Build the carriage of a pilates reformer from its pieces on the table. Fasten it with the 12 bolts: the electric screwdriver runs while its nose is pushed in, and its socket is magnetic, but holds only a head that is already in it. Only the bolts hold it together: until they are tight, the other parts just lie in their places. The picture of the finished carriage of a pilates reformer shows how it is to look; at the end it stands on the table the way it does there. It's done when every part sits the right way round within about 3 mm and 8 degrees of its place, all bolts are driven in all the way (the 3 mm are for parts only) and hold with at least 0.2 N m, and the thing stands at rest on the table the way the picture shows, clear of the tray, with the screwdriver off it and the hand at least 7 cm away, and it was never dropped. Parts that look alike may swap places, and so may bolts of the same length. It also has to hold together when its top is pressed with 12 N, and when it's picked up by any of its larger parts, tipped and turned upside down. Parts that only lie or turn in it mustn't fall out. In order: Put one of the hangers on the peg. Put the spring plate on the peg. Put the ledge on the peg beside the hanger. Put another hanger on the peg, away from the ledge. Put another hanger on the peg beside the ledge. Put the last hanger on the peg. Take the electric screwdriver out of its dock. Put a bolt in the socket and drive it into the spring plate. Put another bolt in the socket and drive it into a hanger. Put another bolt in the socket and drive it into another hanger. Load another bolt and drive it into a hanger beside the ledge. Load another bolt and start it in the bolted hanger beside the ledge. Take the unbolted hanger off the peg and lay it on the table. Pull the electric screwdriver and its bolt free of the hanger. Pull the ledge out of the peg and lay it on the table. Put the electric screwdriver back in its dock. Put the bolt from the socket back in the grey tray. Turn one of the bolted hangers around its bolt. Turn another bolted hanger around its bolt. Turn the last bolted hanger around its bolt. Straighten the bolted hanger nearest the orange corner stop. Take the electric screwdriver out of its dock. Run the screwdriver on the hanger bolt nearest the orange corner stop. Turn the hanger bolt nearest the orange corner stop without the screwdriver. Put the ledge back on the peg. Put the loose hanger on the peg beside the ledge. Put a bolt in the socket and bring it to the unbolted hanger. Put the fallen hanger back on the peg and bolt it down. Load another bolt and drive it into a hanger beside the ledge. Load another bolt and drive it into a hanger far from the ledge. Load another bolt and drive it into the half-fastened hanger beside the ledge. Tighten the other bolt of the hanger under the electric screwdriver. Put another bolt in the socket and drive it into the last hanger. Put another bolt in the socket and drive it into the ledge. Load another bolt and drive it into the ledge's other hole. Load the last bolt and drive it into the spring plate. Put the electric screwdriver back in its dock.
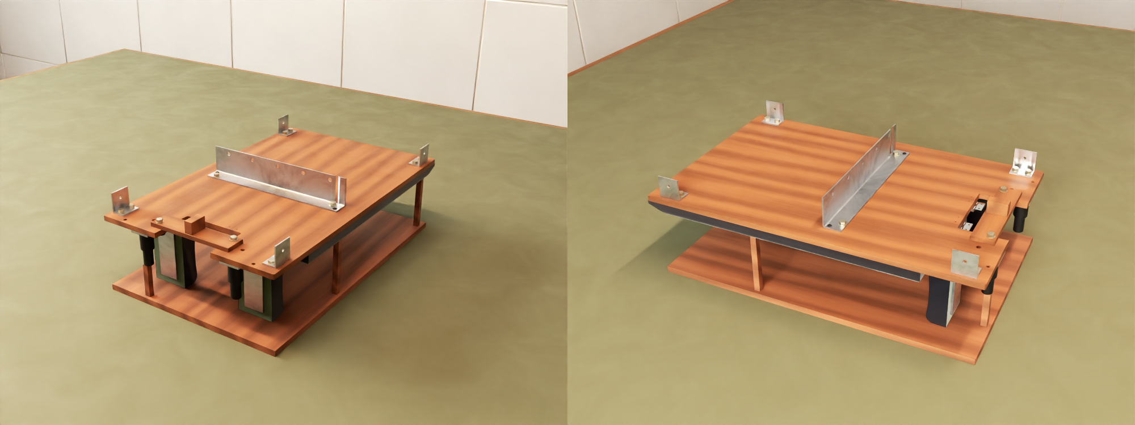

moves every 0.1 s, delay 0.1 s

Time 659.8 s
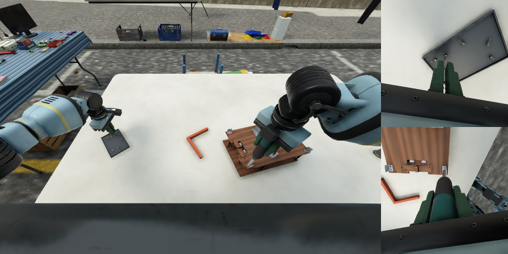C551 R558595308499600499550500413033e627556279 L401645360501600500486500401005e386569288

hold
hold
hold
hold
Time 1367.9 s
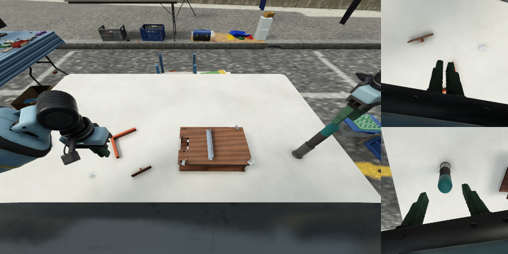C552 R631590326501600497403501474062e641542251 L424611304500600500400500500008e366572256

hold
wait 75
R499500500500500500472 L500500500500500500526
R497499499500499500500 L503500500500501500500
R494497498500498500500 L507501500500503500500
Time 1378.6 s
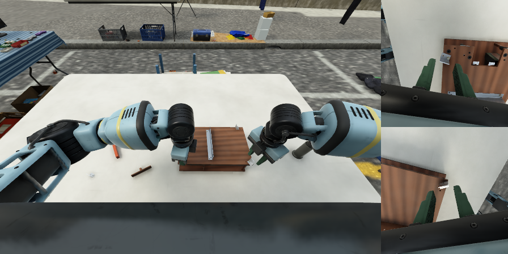C552 R562624306500600499547500411034e629554271 L493624306499600499518501598034e418577296

R500500500
hold
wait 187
R500502501500499500500
R500505501
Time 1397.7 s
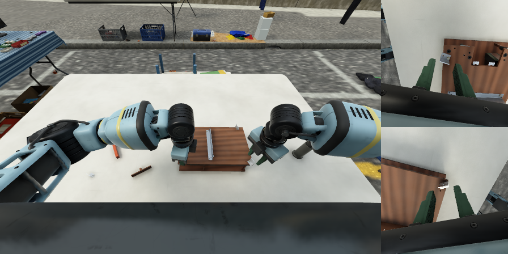C552 R562624307500600499547500412034e629555271 L493623306499600499518501598034e418577296

R500509501501499501500
R500512501
R500513500
R500513499
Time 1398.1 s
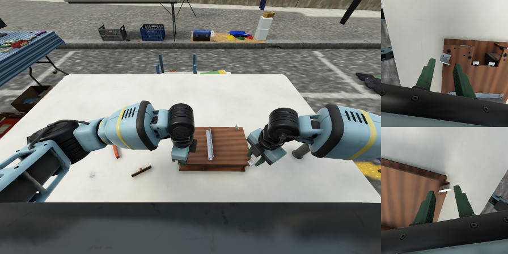C552 R562629307499600500548501412034e628557271 L493624306499600499518501598034e418577296

R500509500
R500505500
hold
hold
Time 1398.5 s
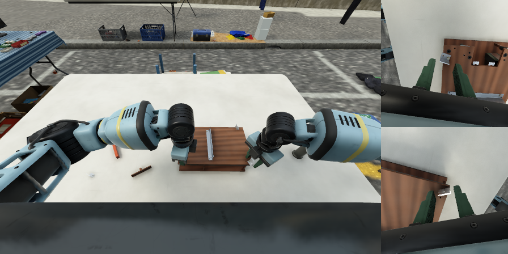C552 R562631307499600500548501412034e628558271 L493623306499600499518501598034e418577296

R500500500500500500480
hold
hold
hold
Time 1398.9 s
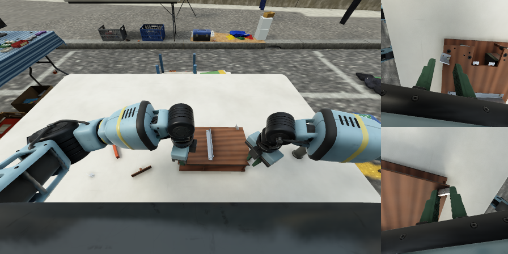C552 R562631307499600500548501412020e628558271 L493624306499600499518501598034e418577296

hold
R500500501500500499494
hold
hold
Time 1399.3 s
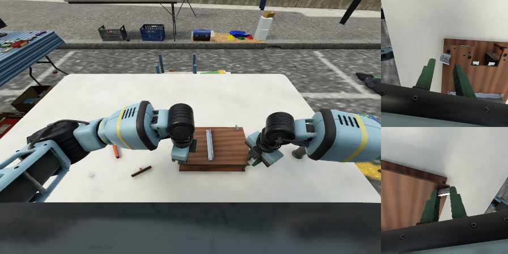C552 R562631307500600500548500412020e628558272 L493624306499600499518501598034e418577296

R500500500
hold
hold
R500500500500503500500
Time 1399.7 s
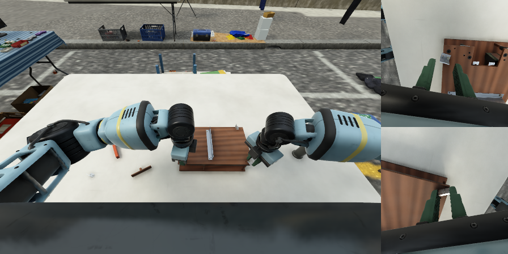C552 R562631307500600500547500412020e628558272 L493624306499600499518501598034e418577296

R500500499500510500500
R500500499500516500500
R499500499500518500500
R499500499500519500500
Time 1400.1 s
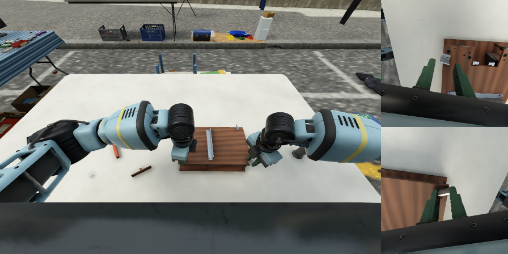C552 R562631306500600500526500403020e628559271 L493624306499600499518501598034e418577296

R499500499500519500500
R499500499500518500500e500499500
R499500499500518500500
R499500500500518500500
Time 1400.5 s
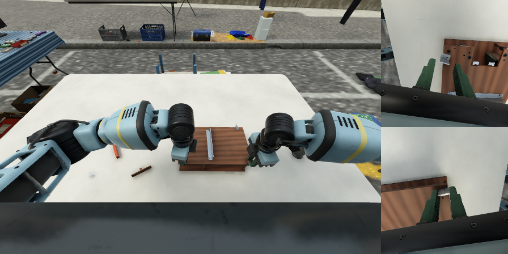C552 R561631306500600500498500400020e628559271 L493624306499600499518501598034e418577296

R499501500500518500500
R499500500501518500500
R499500499501518500500
R499500500500519500500
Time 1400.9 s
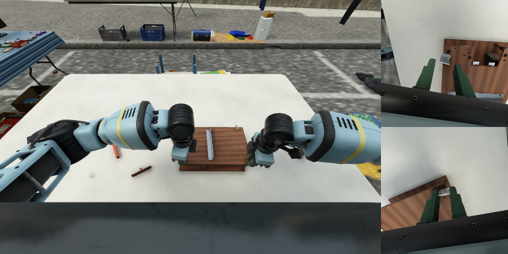C552 R561631306500600501471501404020e628560271 L493624307499600499518501598034e418577296

R499500500500519500500
R498500500500518500500
R498500500500518500500e500499501
R499500500500518500500
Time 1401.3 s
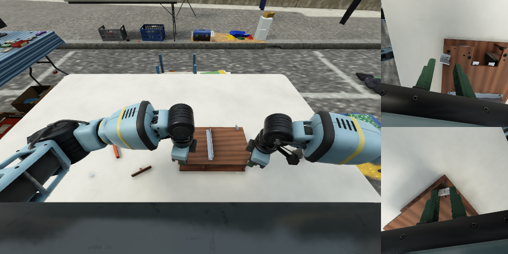C552 R560631306500600501446501416020e627561271 L493624307499600499518501598034e418577296

R499500500500518500500
R498501500500518500500
R498500500500518500500
R499500500500518500500
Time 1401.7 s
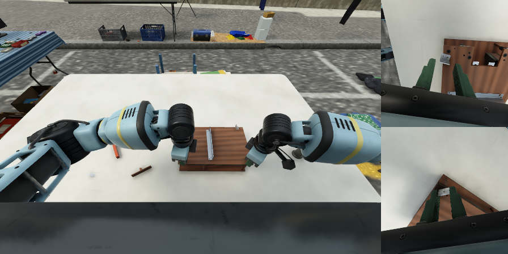C552 R560631306500600501427501431020e627562272 L493624307499600499518501598034e418577296

R499501500500518500500
R499500500500519500500
R499500500500519500500
R499500501500518500500
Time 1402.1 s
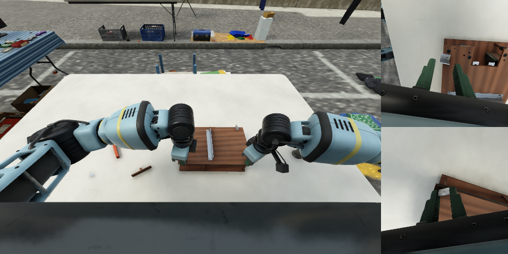C552 R559631306501600501411501454020e627563271 L493624307499600499518501598034e418577296

R499500501500518500500
R499500501500518500500e500499501
R499500501500518500500
R499500501500518500500
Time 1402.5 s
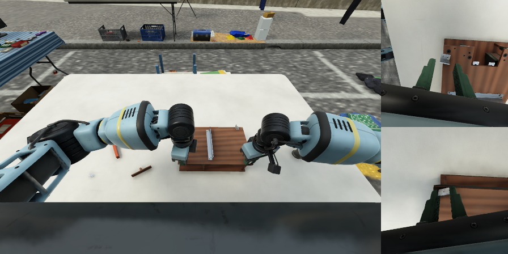C552 R559631307501600501401501483020e626564272 L493624307499600499518501598034e418577296

R499500501500518500500
R499500500500515500500
R500500500500508500500
hold
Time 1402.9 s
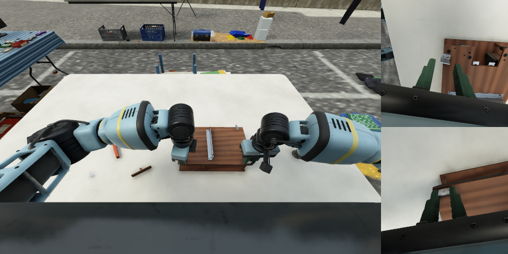C552 R559631307501600501400501501020e626565272 L493624307499600499518501598034e418577296

R500500500
hold
hold
hold
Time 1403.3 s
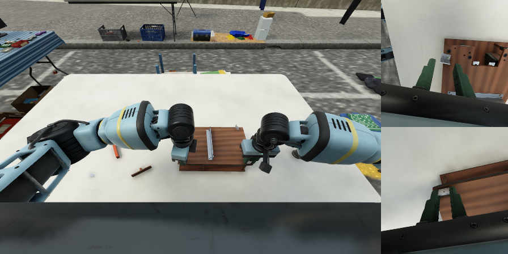C552 R559631307501600501400501500020e626565272 L493624307499600499518501598034e418577296

hold
R500500500500500500515
hold
hold
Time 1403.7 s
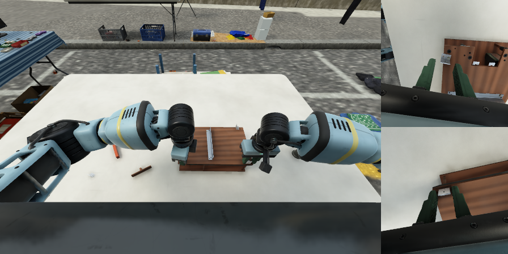C552 R559631307501600501400501500035e626565272 L493624307499600499518501598034e418577296

hold
hold
hold
hold
